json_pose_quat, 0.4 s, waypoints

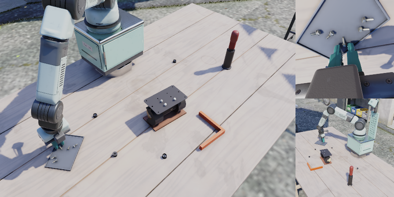R 246 -468 26, -21 -1 -98, 0 -100 1, 14. Camera 879 -612 814, -51 49 -71, 70 71 -1
{"arm": {"position": [0.246, -0.468, 0.026], "rotation": [0.003, 0.994, -0.002, -0.105], "gripper": 0.014}}

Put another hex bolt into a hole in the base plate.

{"arm": {"position": [0.246, -0.468, 0.020], "rotation": [0.002, 0.994, 0.000, -0.105]}}
